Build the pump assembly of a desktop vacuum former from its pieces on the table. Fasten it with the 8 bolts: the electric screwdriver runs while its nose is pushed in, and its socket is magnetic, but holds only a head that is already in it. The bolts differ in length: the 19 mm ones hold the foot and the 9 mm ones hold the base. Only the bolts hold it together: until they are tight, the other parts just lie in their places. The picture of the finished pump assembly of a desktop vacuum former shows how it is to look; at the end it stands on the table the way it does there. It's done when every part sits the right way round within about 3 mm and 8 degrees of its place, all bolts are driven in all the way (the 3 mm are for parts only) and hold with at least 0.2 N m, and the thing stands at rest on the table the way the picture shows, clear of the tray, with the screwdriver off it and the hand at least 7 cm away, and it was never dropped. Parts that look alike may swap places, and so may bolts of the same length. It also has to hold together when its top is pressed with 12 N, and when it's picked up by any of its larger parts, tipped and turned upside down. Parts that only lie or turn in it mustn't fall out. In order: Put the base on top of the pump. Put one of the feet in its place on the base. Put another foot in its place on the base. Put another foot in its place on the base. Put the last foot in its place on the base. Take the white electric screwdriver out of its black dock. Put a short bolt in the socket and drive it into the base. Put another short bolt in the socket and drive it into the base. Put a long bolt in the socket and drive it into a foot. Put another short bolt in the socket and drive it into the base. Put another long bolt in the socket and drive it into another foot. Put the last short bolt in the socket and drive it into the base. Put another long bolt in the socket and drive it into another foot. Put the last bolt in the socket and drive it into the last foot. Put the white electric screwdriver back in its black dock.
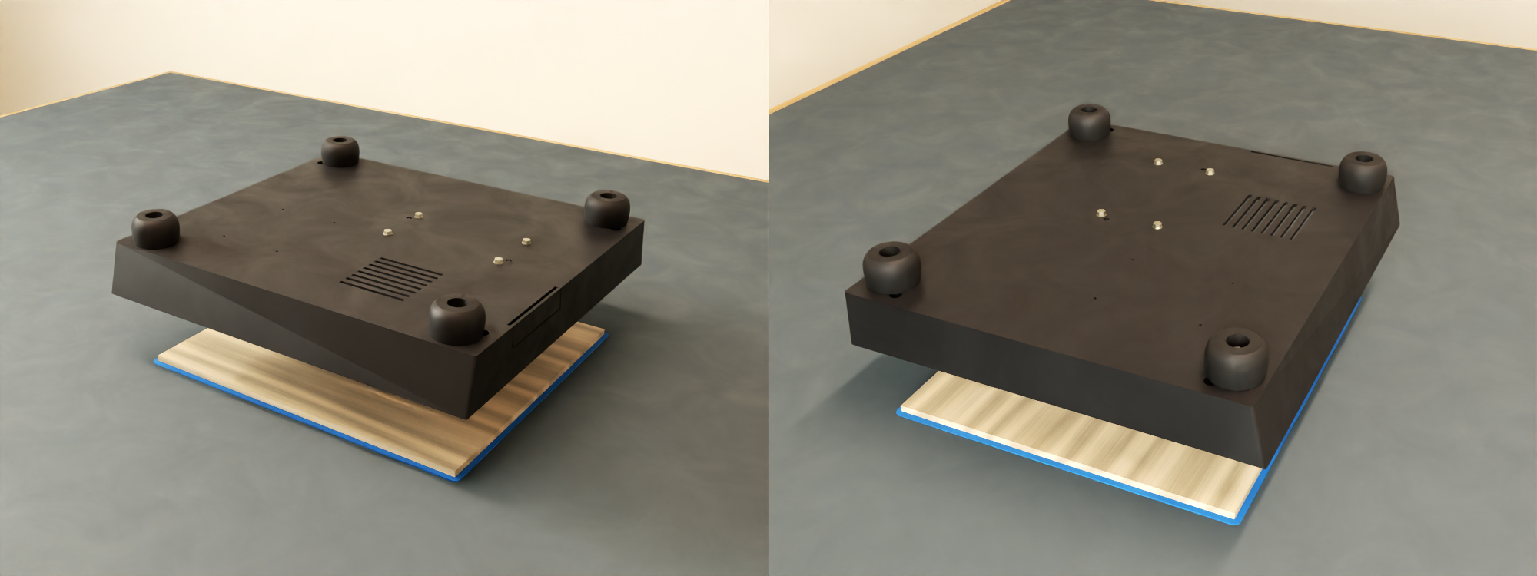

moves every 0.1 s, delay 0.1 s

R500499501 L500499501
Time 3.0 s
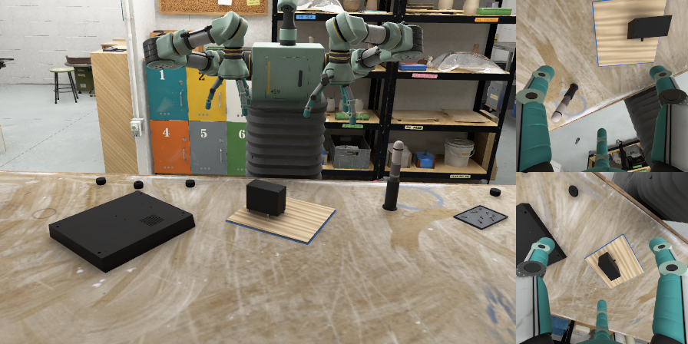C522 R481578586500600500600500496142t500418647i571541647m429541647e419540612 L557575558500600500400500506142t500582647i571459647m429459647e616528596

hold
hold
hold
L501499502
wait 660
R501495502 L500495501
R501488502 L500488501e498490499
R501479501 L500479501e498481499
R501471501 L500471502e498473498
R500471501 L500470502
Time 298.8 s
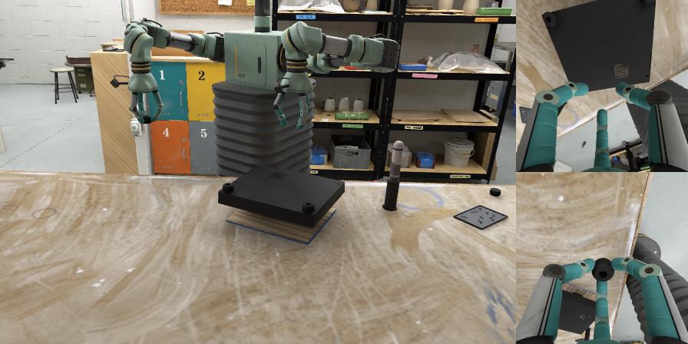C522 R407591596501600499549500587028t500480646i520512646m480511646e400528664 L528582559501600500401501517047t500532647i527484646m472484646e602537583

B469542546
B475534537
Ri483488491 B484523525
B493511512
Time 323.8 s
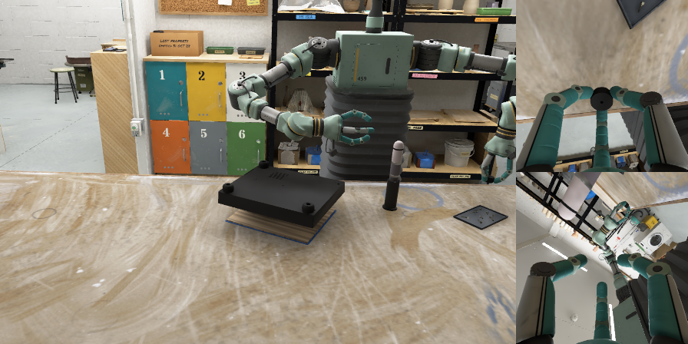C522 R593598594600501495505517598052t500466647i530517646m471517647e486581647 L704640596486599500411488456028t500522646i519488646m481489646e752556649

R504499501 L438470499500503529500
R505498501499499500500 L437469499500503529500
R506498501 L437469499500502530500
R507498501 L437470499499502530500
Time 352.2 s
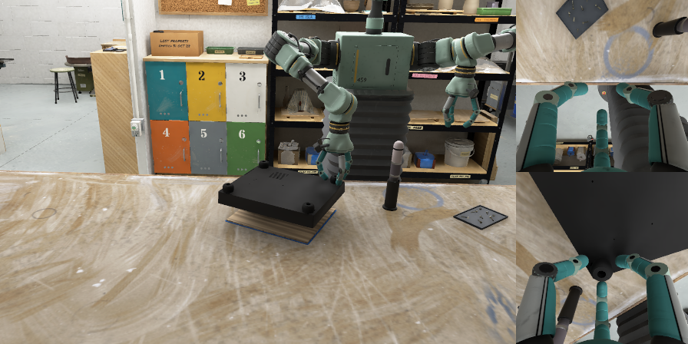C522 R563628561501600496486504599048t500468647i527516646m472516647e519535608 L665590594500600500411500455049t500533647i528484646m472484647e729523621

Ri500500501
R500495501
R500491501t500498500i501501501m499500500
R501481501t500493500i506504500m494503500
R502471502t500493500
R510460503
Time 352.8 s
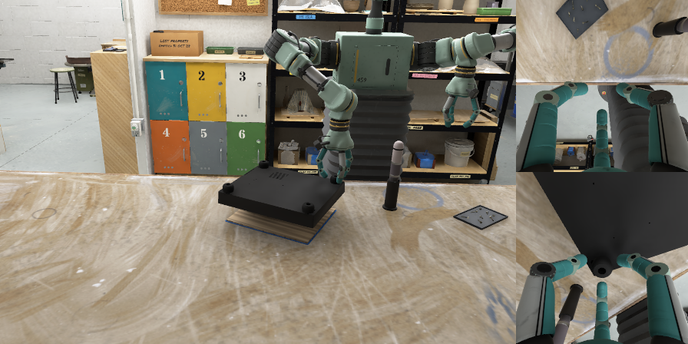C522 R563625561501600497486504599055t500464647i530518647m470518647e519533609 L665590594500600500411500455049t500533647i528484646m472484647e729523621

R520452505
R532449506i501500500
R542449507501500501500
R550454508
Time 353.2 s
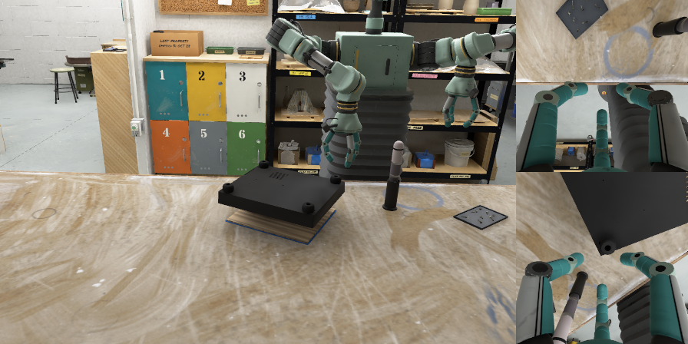C522 R570611562501600496486504599062t500461647i534520647m466519647e520525610 L664590594500600500411500455049t500533647i528484646m472484647e729523621

R554459509502500501500
R558464510
R560468510502500500500
R561470510
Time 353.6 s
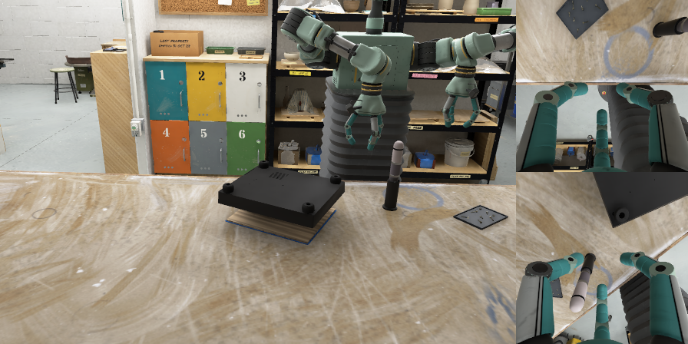C522 R587598564500600498486502599062t500461647i534519647m466519647e532517608 L665590594500600500411500455049t500533647i528484646m472484647e729523621

R561472511
R555478510501500500500
R547488509
R531499507
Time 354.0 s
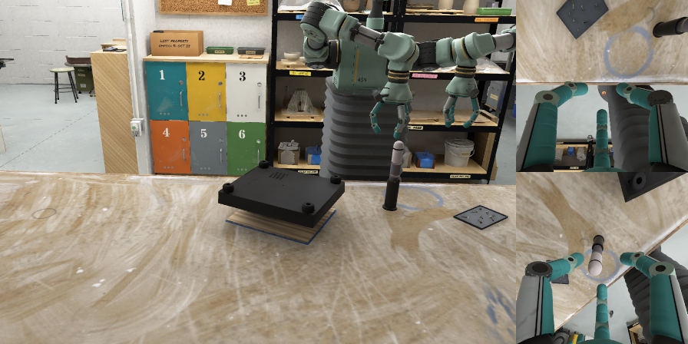C522 R606590567500600499486501599062t500461647i534519647m466519647e547513606 L665590594500600500411500455049t500533647i528484646m472484647e729523621

R516507504
R505508502
hold
hold
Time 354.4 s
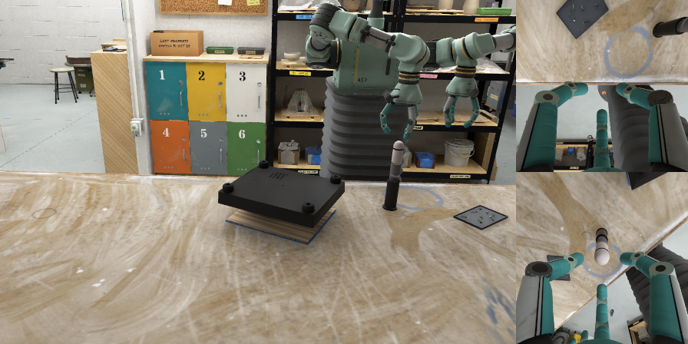C522 R612592568500600500486500599062t500461647i534519647m466519647e554514605 L665590594500600500411500455049t500533647i528484646m472484647e729523621

hold
R500499502
hold
hold
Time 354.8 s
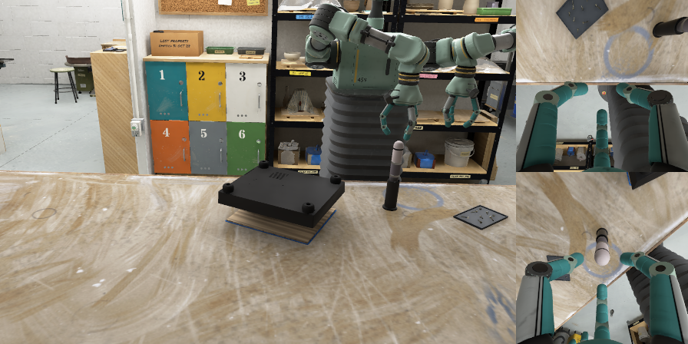C522 R612592568500600500486500599062t500461647i534519647m466519647e554514604 L665590594500600500411500455049t500533647i528484646m472484647e729523621

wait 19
R499500501
R498504501
R498511501
R497523501
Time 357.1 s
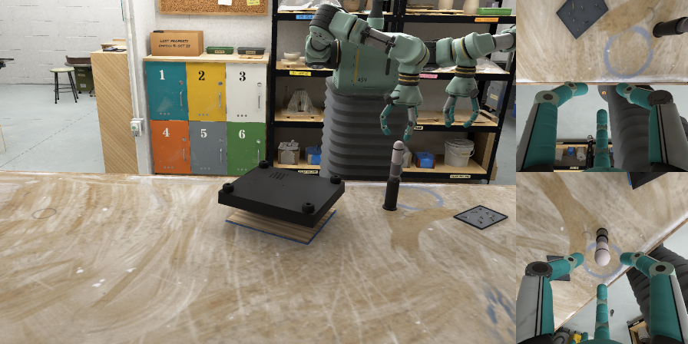C522 R612593568500600500486500599062t500461647i534519647m466519647e554514604 L665590594500600500411500455049t500533647i528484646m472484647e729523621

R497534501
R498542501
R499546501
R500547501
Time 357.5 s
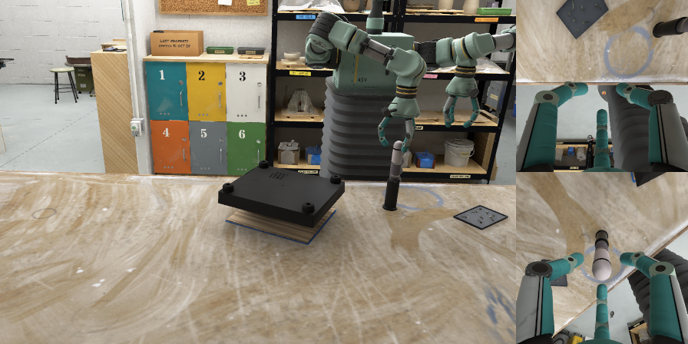C522 R612604568500600500486500599062t500461647i534519647m466519647e553520602 L665590594500600500411500455049t500533647i528484646m472484647e729523621

R500546502
R500538502
R499531502
R499523501
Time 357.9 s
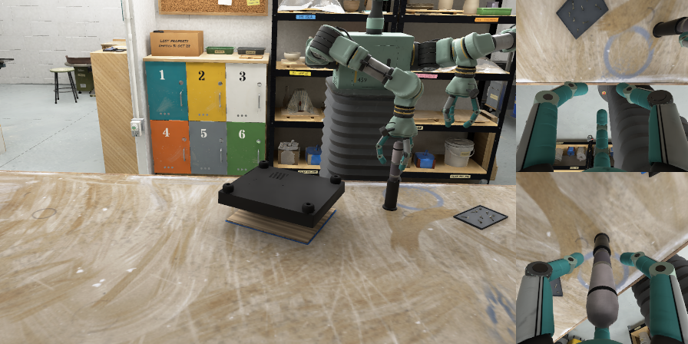C522 R612618568500600500486500599062t500461647i534519647m466519647e555529600 L665590594500600500411500455049t500533647i528484646m472484647e729523621

R498518501
R499514502
R499511502
Rt500505500i495497500m505497500
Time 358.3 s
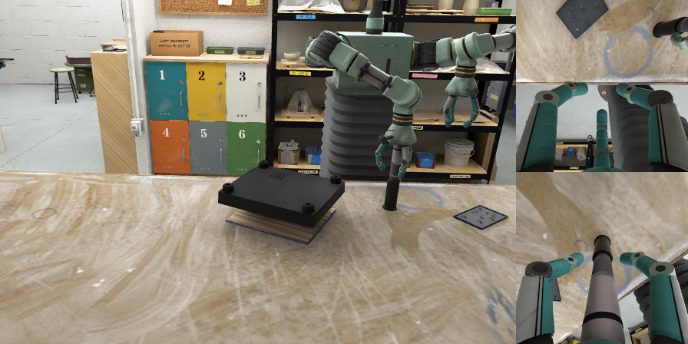C522 R612623568500600499486501599062t500461647i534519647m466519647e555534599 L665590594500600500411500455049t500533647i528484646m472484647e729523621

R498510502
Rt500505500m505497500
Rt500505500i495497500m505497500
Rt500505500i495497500m505497500
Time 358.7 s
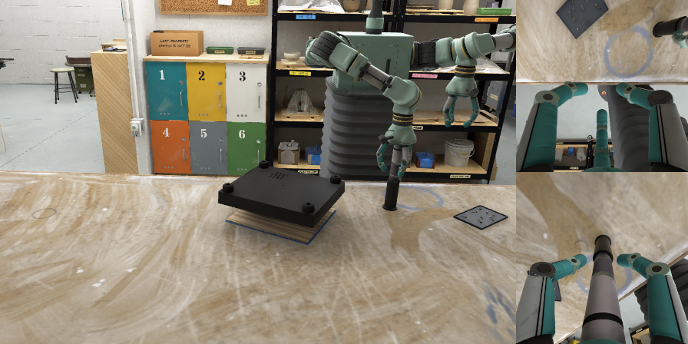C522 R612623568500600499486501599051t500466647i529517647m471517647e555534599 L665590594500600500411500455049t500533647i528484646m472484647e729523621

Rt500505500i495497500m505497500
Rt500505500i495497500m505497500
Rt500505500i495497500m505497500
Rt500505500i495497500m505497500
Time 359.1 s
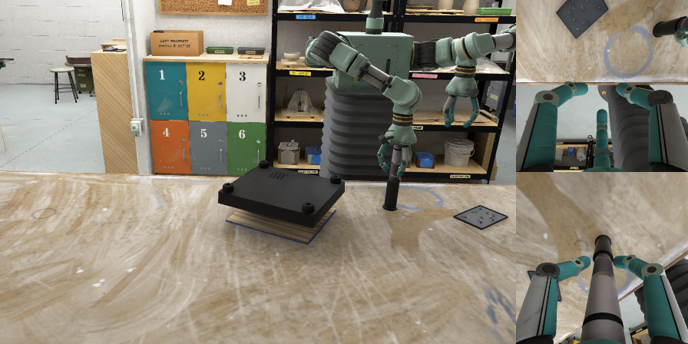C522 R612623568500600499486501599040t500472647i524514647m476514647e555534599 L665590594500600500411500455049t500533647i528484646m472484647e729523621

Rt500505500i495497500m505497500
Rt500505500i498499500m505497500
Rt500505500i500500499m505497499
Rt500503500i500500499m501499499
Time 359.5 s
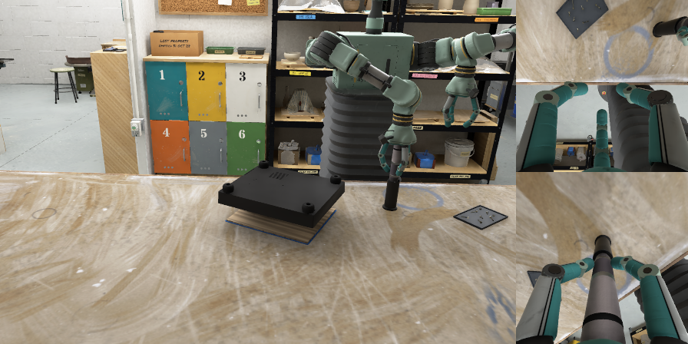C522 R612623568500600499486501599028t500479647i521512647m482511648e555534599 L665590594500600500411500455049t500533647i528484646m472484647e729523621

Rt500513494i481489491m518490490
Rt500524486i467481479m531482478
Rt500531479i460477467m539477466
Rm538478467
Ri461478468
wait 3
R497505502
R497499502
R497487502
R497473502
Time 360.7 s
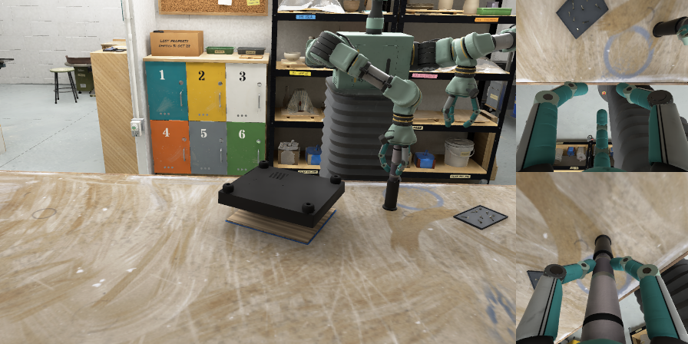C522 R612623568500600499486501599024t500481646i519511646m483509646e555534599 L665590594500600500411500455049t500533647i528484646m472484647e729523621

R497457502
R499445503m538480467
R499443504e500465509
R499444503i462477468
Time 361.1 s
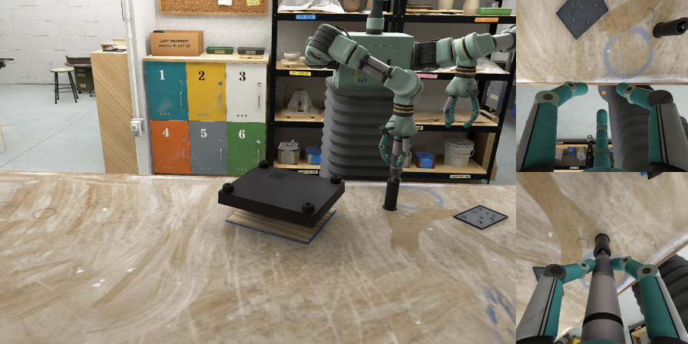C522 R612614567500600499486501599024t500481646i519511646m483508646e554527600 L665590594500600500411500455049t500533647i528484646m472484647e729523621

R499448501
R499454500
R499464501
R499474502
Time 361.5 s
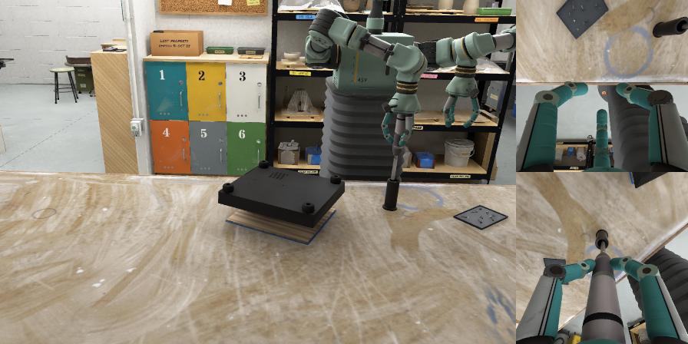C522 R612597568500600499486501599024t500481646i519511646m483508646e553517603 L665590594500600500411500455049t500533647i528484646m472484647e729523622

R499484502
hold
hold
hold
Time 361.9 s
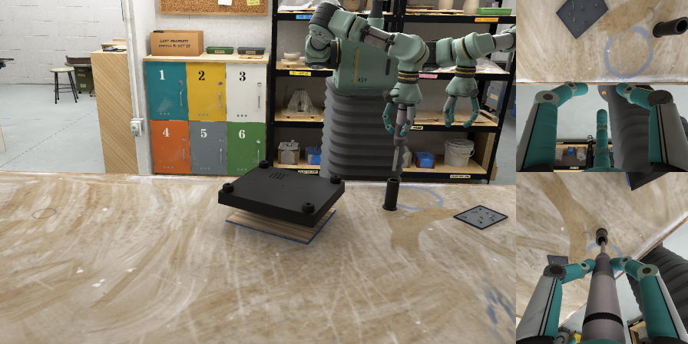C522 R612591568500600500486500599024t500481646i519511646m483508646e553513605 L665590594500600500411500455049t500533647i528484646m472484647e729523621

hold
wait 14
Rm538481467
hold
hold
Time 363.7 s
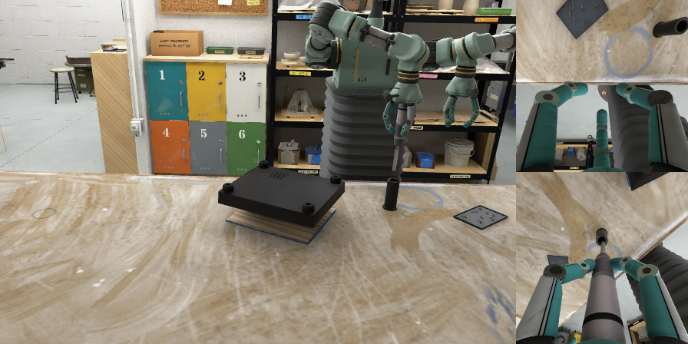C522 R612591568500600500486500599024t500481646i519511646m483508646e553513605 L665590594500600500411500455049t500533647i528484646m472484647e729523621

hold
hold
hold
hold
hold
hold
hold
hold
hold
hold
hold
hold
hold
hold
hold
hold
hold
hold
Ri462477468
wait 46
R498497501500500498500 L497500500500499501500
R496497500500500496500 L495501499500496502500
R491495498500500491500 L489505495500491504500
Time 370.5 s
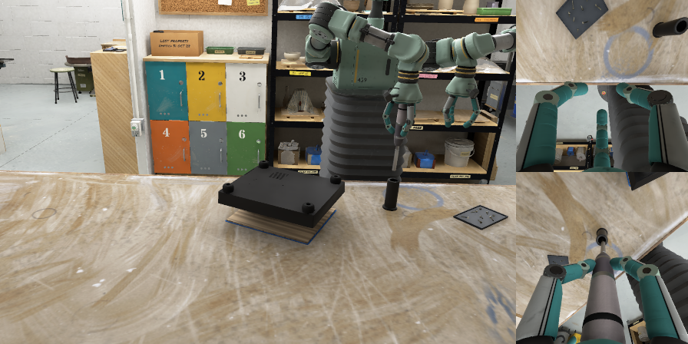C522 R612591568501600500486501599024t500481646i519511646m483508646e553513605 L665590594499600500411499454049t500533647i528484646m472484647e729523621

R485494496499500486500 L483508490500486507500
R478492494499500479500 L475513484501479510500
R473491492499500472500m538480468 L468516480503474513500
R469490490499501468500 L464519477505470515500
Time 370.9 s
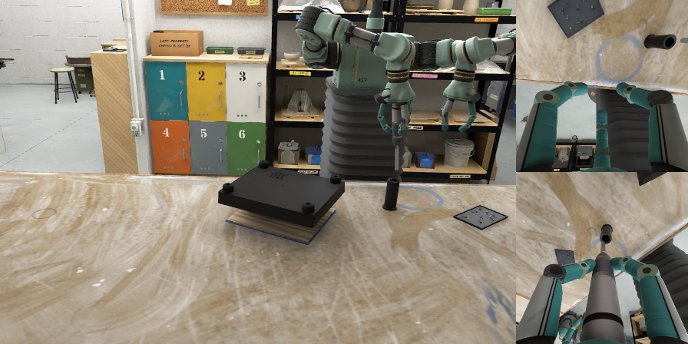C522 R609590566513599499486503599024t500481646i519511646m483508646e543516605 L660592591493600500418494443049t500533647i528484646m472484647e728526619

R467489489498501465500 L461520476506468516500
R466489489498501464500 L461521475508467517500
R466489490498501464500 L461521475509467517500
R468489490498501467500 L462522475510467517500
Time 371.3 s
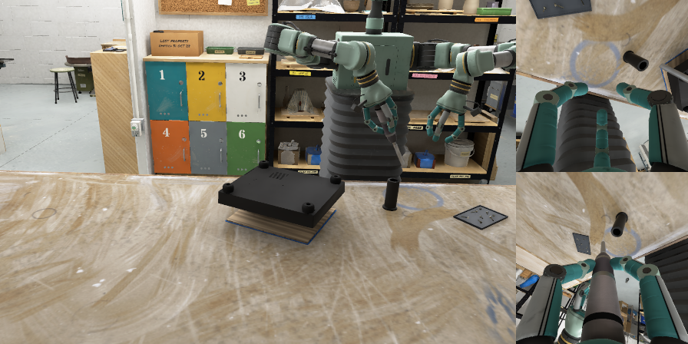C522 R599587562552585497489509599023t500481646i519510646m484508646e518528610 L647600582474597502447487416049t500533647i528484646m472484647e725536614

R472490491498501471500 L462522475512468516500
R478492493499500477500 L462522475513468516500
R485494495499500484500 L462522475515469516500
R491496498499500490500 L465520477515472516500
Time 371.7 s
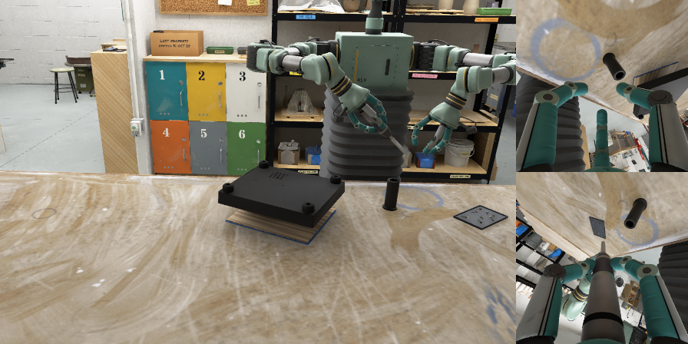C522 R592584559574567496493514599023t500481646i519510646m484508646e503543617 L636606575459591502477492403049t500533647i528484646m472484647e720548609

L469518480514475514500
L476514484511481511500
R500498502500500499500 L482510489508486508500
L489505493505492505500
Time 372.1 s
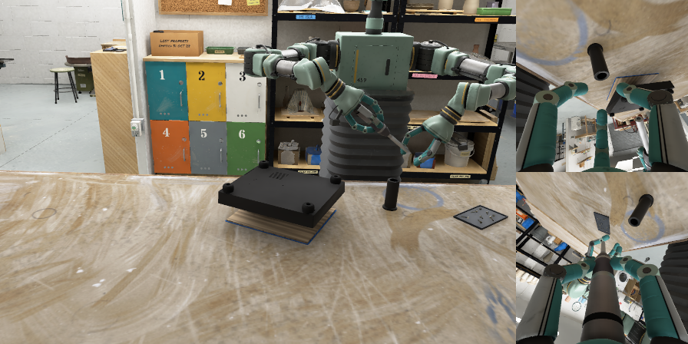C522 R590583558579561495495515599023t500481646i519510646m484508646e500547619 L625612568445584503506507400049t500533647i528484646m472484647e715558607

hold
L498500500501498501500
hold
hold
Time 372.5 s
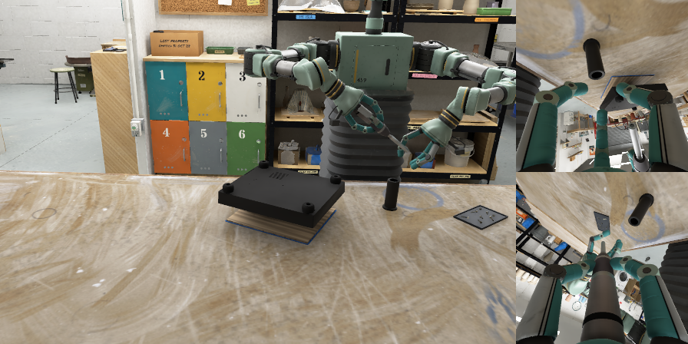C522 R590583559580560495495515599023t500481646i519510646m484508646e500547619 L622614566441581502512512402049t500533647i528484646m472484647e713561606

hold
hold
hold
Ri461478467
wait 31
L501499501500499500500t500495500i496502500m505503500
L503500500502497499500
L508501499504494498500t500489500i491505500m509505500
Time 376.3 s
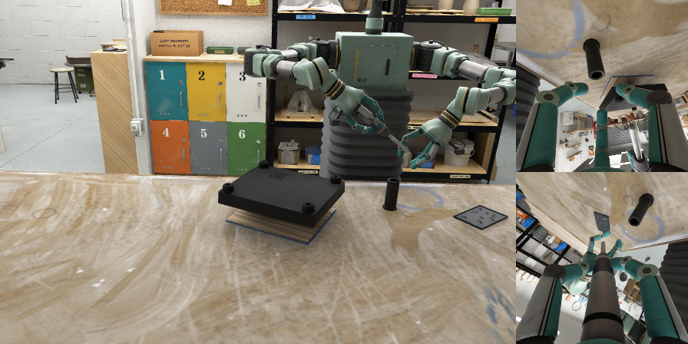C522 R590583559580560495495515599023t500481646i519511646m484508646e500547619 L622614566441581502513512402048t500532647i527484647m472484647e713562606

L514503497508488496500t500493498i492505497m509505497
L520505495511482493500t500485494i481511491m519511491
L526508494515476491500t500476488i470517481m530517480e502491500
R502498502 L531511492517471490500t500478489i473515483m526515482
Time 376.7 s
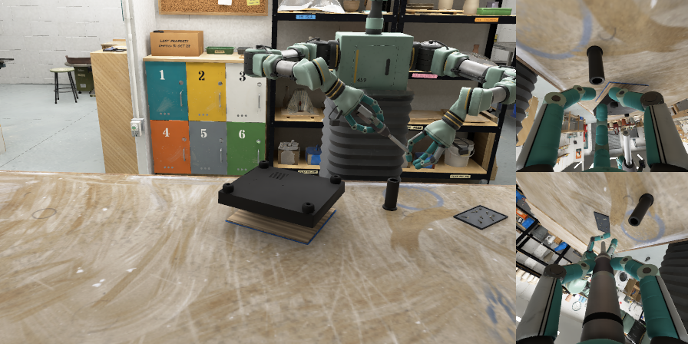C522 R590583559580560495495515599023t500481646i519511646m484508646e500547619 L626616564445584502527520406013t500517643i512493642m489493642e714561606

R506498504499501502500 L533512492518468489500t500481489i478513483m522513483
R513499507497501503500 L534512492518467488500t500487494i483509489m518508489
R523500512495502506500 L534511491516466488500t500483490i479511484m522511484
R534502516493504509500 L535512491515466488500t500485492i481509487m520509487
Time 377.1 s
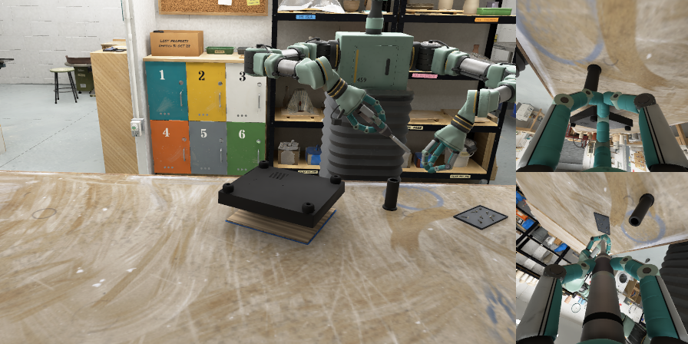C522 R592583559578562494495516599023t500481646i519511646m484508646e501546619 L637620561455589502559531426000t500508641i505499639m495499639e716558607

R546503521490505512500e520469487 L535512492514465489500t500486493i483508490m518508489
R555503525488506514500 L535513492513465489500t500506504i508494507m492493507
R561503529486506515500 L535512492512464489500
R562504531486507516500 L534512491511464488500t500505502i507495505m493494505
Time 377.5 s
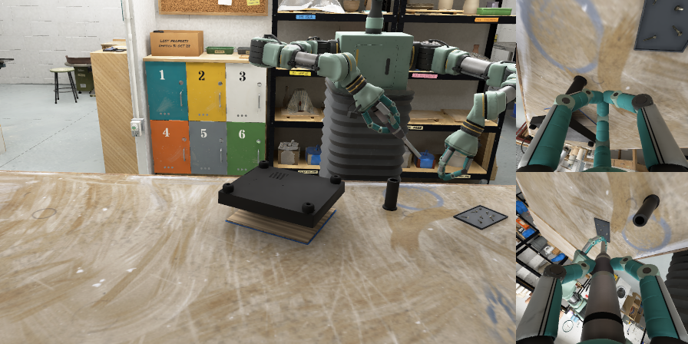C522 R606585565569570483497526597023t500481646i519511646m484508646e505538616 L648624558466594501586531459001t500510644i507497643m493497643e717557608

R562504531486507515500 L534512491510463488500t500503501
R558504529487507514500 L533512490509463488500t500500501i500499501m499500501
R552503525488506512500t500530481i461477467 L534513490508463489500t500500501
R543502520489506510500 L533512491507463489500
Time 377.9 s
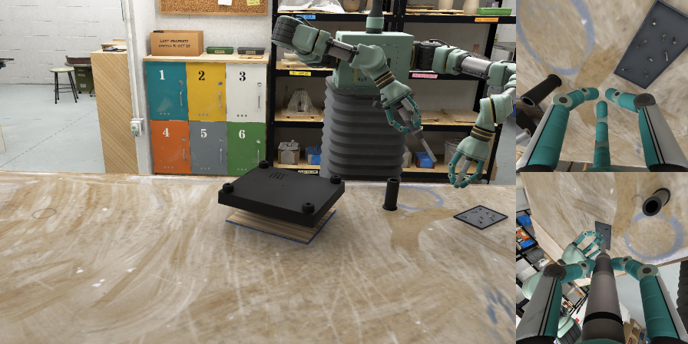C522 R625588573554578468498539592023t500481646i519511646m484508646e524523609 L659629555478598501598522500013t500514646i513493647m487493647e717556608

R531501515492504507500 L533512491506463489500
R520500511495503505500m538481468 L533512492505463489500
L533512492503462489500
L531513492502464489500
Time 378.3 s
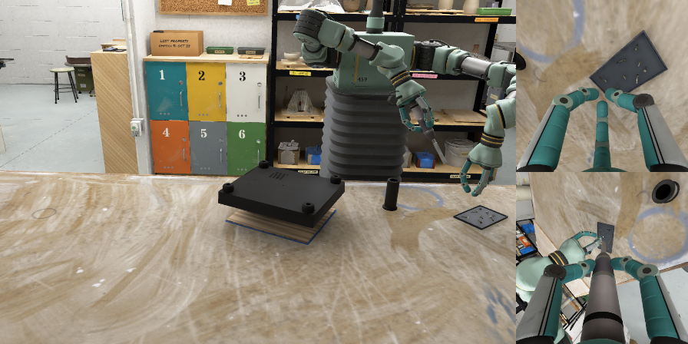C522 R634589577547579460499546589023t500481646i519511646m484508646e541518605 L669633552488599501593511535012t500514647i512493647m487493647e716557607

R500498502499500500500 L526518494501469490500
L520521496500477493500
L512521498
L506517500500494498500
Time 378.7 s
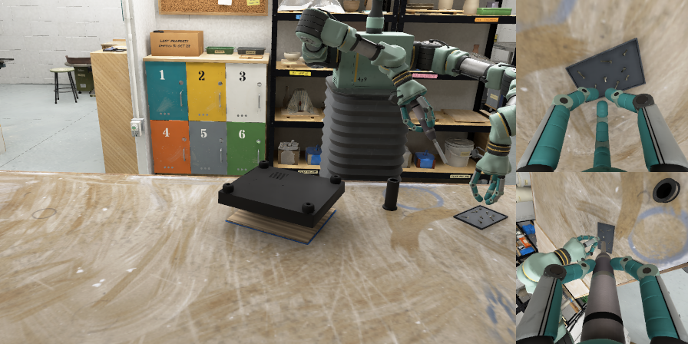C522 R635589578546579458499548588023t500481646i519511646m484508646e543517604 L679639549499600501574501567012t500514647i512493647m487493647e715559607

hold
L499504501
hold
hold
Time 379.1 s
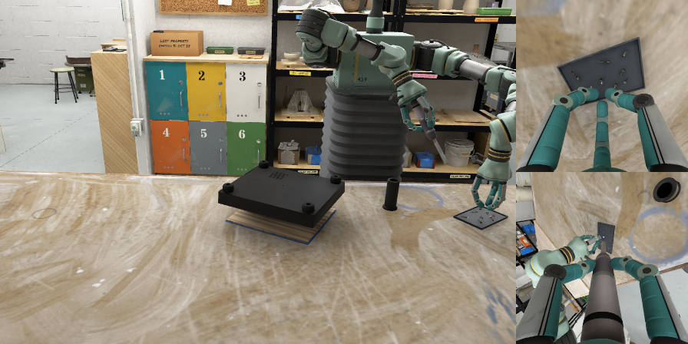C522 R636589578546579458498548588023t500481646i519511646m484508646e543517604 L680643549500600501572500570012t500514647i512493647m487493647e715562607

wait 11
Rm538482468
hold
hold
hold
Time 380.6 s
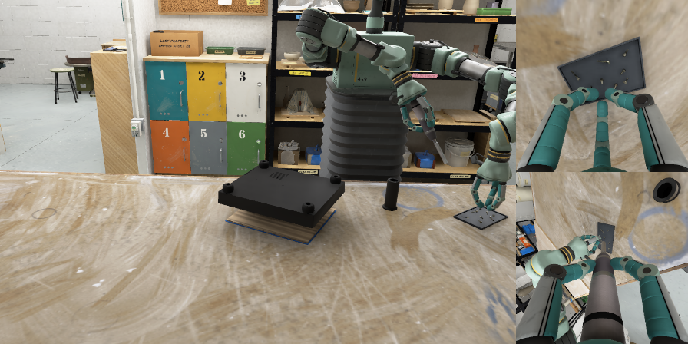C522 R636589578546579458499547588023t500481646i519511646m484508646e543517604 L680643549500600501572500569012t500514647i512493647m487493647e714562607

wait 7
L499500502
L499504502500501500500
L499511502500503499500
L499518501500505499500
L499521501500506499500
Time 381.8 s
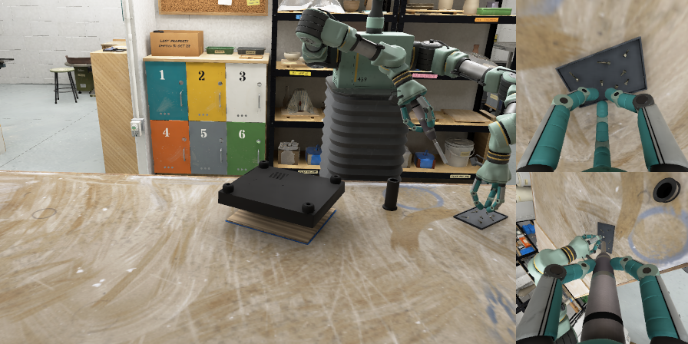C522 R636589578546579458499548588023t500481646i519511646m484508646e543517604 L680645549500600501573500569012t500514647i512493647m487493647e714563607

L499520501499505500500
L499516501
L499512501499502500500
L499507501
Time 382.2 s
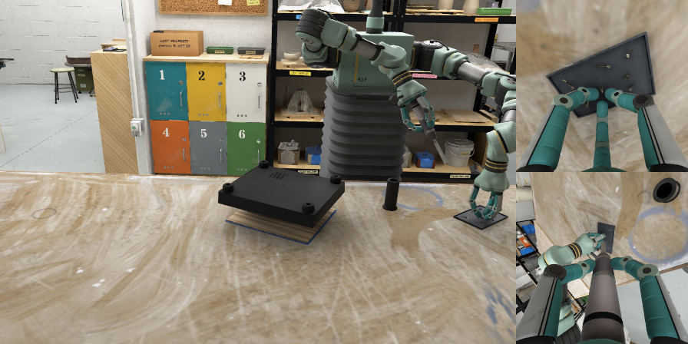C522 R635589578546579458499547588023t500481646i519511646m484508646e543517604 L680651549500600500576500565012t500514647i512493647m487493647e712567606

hold
L500502502m500499500
hold
hold
R499498501 Lm500499500
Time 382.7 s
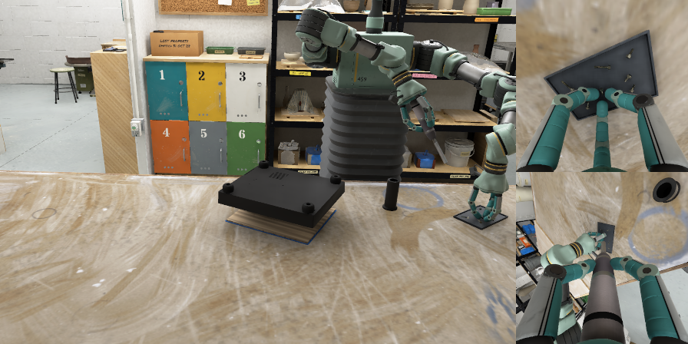C522 R635589578546579458499548588023t500481646i519511646m484508646e543517604 L680653549500600500577500564011t500514647i512493647m488493647e712568606

Li501500500
hold
Lm500499500
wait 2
Lt500496500i497502500m504502500
hold
Lt500496500i496502500m504503500
Lt500496500i496502500m504503500
Lt500496500
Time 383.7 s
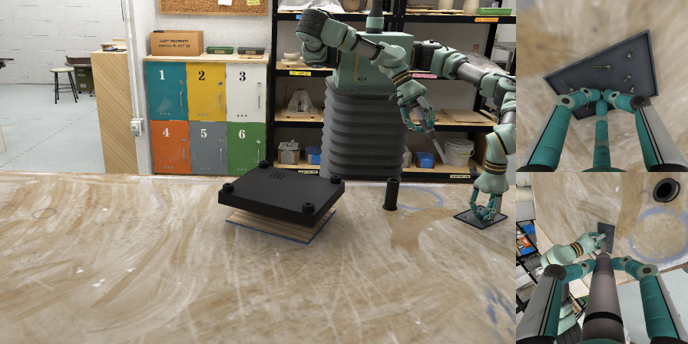C522 R635589578546579458499548588023t500481646i519511646m484508646e543517604 L680653549500600500577500564004t500510646i509495646m492495646e711568606

Lt500496500i496502500m504502500
Lt500496500i496502500
Lt500490495i488507493m512507493
Lt500478486i473515478m527516478
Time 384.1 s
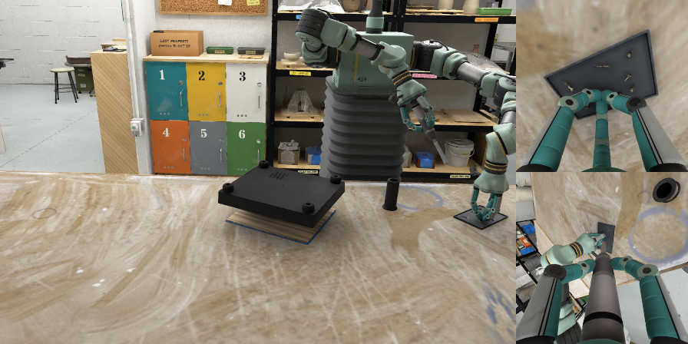C522 R635589578546579458499548588023t500481646i519511646m484508646e543517604 L680653548500600500577500564000t500507647i507496647m493496647e712568606

Lt500468475i463521461m537522461
L499500502m537522461
L499497503
L499492503i465519464
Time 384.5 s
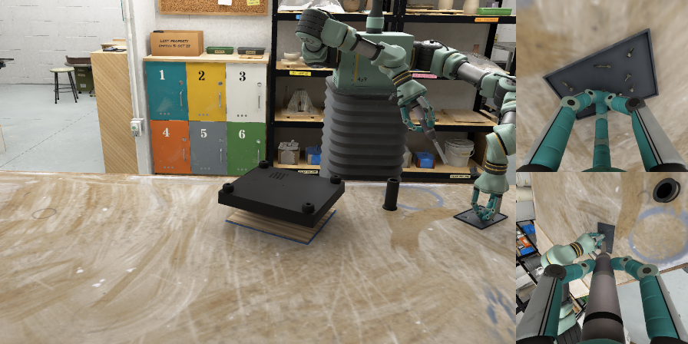C522 R635589578546579458499547588023t500481646i519511646m484508646e543517604 L680653548500600500577500564000t500504645i505499645m495496646e712568606

L499487502
L499481501
L499475501
L499474502
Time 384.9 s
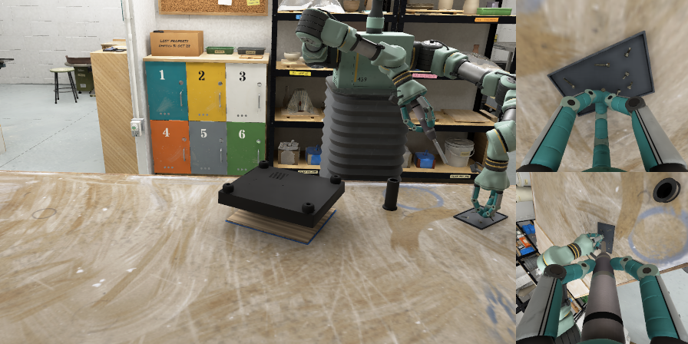C522 R636589578546579458498547588023t500481646i519511646m484508646e543517604 L680650549500600500577500564000t500504645i505499645m495496646e712566606

L499477502
L499483501
L499489501
hold
